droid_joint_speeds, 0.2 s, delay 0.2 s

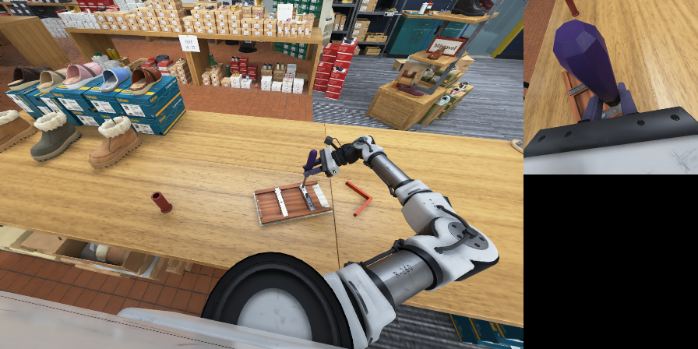R joints 68 86 -99 81 -41 75 89, 749 -97 148, -4 77 -63, 100 5 0, 27. Torso joints 665. Base. Head 9 50. Camera 245 12 693, 64 10 -76, 16 -99 0

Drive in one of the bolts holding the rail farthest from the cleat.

[0.00, 0.01, 0.00, 0.01, 0.00, 0.00, 0.01, 1.00, 0.000, 0.000, 0.000, 0.00, 0.00, 0.00]
